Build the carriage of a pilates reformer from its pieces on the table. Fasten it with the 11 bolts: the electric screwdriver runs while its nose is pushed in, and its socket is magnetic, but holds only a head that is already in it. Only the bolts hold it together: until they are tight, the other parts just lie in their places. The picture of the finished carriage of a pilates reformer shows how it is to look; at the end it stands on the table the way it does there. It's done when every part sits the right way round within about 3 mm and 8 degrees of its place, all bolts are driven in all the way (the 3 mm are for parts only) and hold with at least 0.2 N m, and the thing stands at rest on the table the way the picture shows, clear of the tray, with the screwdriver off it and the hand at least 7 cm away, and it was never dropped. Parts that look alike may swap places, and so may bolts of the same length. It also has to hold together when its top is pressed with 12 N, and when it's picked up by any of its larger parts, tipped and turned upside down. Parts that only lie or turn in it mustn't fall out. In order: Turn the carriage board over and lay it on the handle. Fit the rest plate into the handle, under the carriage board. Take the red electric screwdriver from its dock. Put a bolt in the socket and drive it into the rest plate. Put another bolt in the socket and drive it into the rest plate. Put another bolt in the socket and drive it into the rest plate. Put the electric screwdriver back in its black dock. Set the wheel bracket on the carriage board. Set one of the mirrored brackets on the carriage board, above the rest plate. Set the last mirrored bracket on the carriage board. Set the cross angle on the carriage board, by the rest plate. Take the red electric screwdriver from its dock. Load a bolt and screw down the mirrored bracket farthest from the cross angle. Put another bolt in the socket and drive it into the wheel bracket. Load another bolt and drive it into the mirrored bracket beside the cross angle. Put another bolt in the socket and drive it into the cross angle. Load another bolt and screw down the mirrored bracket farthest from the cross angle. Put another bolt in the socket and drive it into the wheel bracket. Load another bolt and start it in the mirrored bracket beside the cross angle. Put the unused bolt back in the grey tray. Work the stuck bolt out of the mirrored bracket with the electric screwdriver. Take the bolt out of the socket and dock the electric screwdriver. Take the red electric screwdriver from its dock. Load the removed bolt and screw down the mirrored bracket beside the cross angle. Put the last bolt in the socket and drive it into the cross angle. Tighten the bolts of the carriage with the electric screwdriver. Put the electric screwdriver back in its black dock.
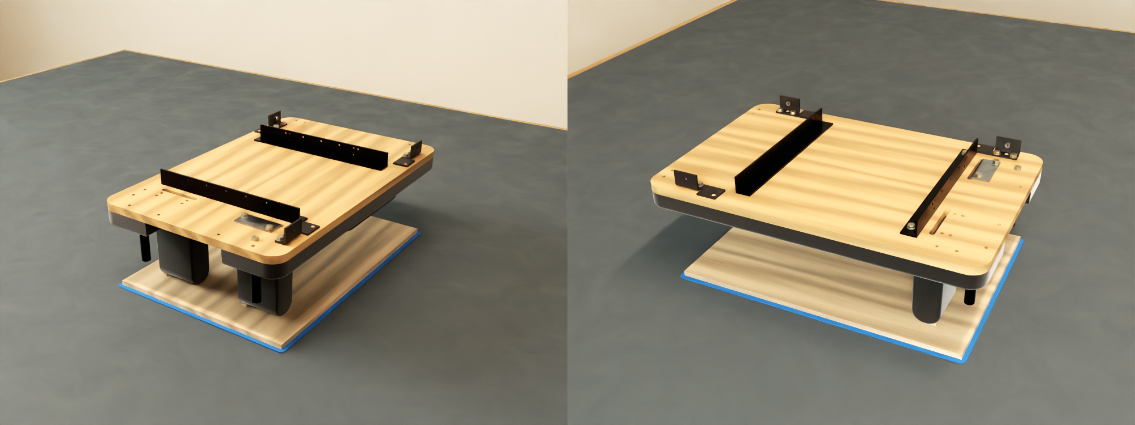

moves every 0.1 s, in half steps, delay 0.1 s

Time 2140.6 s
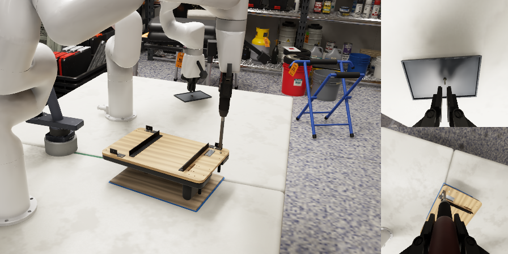C524 R526584501500600500500500400033e436524444 L507642681498600503414499450008e453514623

hold
hold
hold
hold
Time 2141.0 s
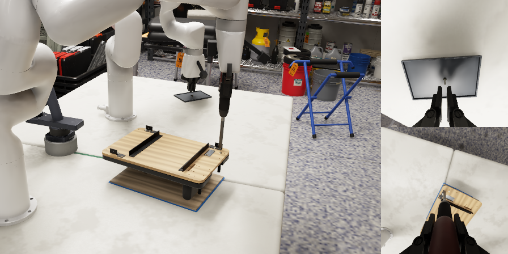C524 R526583501500600500500500400033e436524444 L507642681498600503414499450008e453514623

hold
hold
hold
hold
